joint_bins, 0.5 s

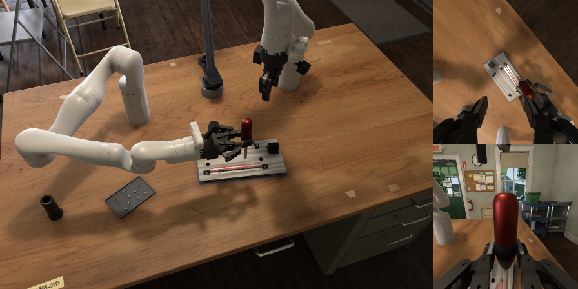R joints -47 95 -83 114 3 21 95, 467 -46 223, 3 100 -5, 100 -3 -2, 32. L joints 74 40 85 62 -42 108 -51, 446 36 392, 1 1 -100, 71 -70 0, 61. Camera 1155 -357 1109, -60 20 -77, 31 95 0

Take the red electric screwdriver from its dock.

147 122 128 121 128 121 126 67 107 131 100 96 126 135 35 181
